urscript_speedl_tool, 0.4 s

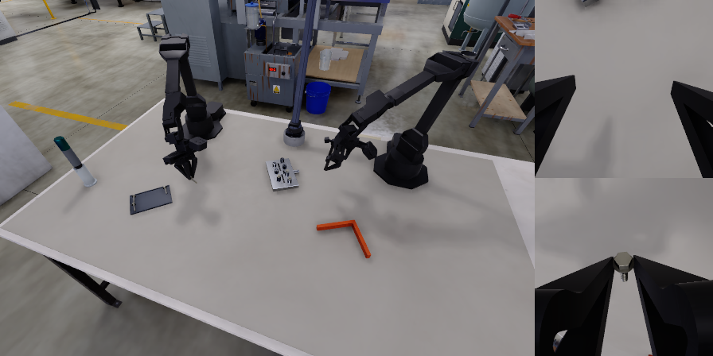R -297 659 674, 19 91 -37, 44 26 86, 13. L 211 625 698, -30 95 10, 34 1 94, 66. Camera 738, -1 71 71, 100 2 0

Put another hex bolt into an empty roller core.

speedl(in_tool([-0.082, 0.062, -0.016, -0.02, 0.10, -0.65]), a=5) # right
rq_move(221) # right
speedl(in_tool([0.000, 0.000, 0.000, 0.00, 0.00, 0.00]), a=5) # left
rq_move(0) # left
